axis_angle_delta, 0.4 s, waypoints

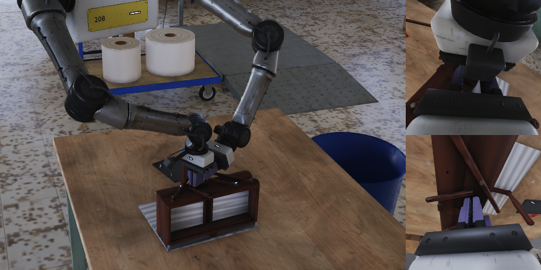R 468 35 177, 0 0 -100, -97 -25 0, 4. L 462 59 199, 23 -91 -35, -97 -25 0, 32. Base. Camera 1778 -905 1174, -71 52 -46, 58 81 2

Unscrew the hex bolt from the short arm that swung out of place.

right position: -0.7 -0.1 -2.2; rotation: -0.20 0.06 -0.98 0.2; gripper: 0.0
left position: -0.1 0.6 0.1; rotation: -0.06 0.95 0.31 0.4; gripper: 5.4
base: 0.0 0.0 0.0
